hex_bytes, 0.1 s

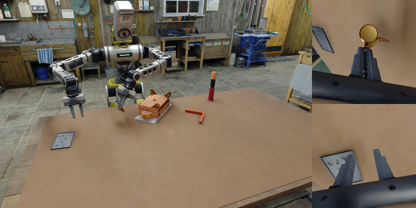R -461 556 993, 11 98 -16, 97 -7 23, 36. L -225 530 1063, -43 84 -33, 90 41 -13, 4. Base. Camera 1407, 0 44 90, 100 0 0

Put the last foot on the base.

79779F85A83E7CF80CA8883887A77E7C588E68EFFF800800800
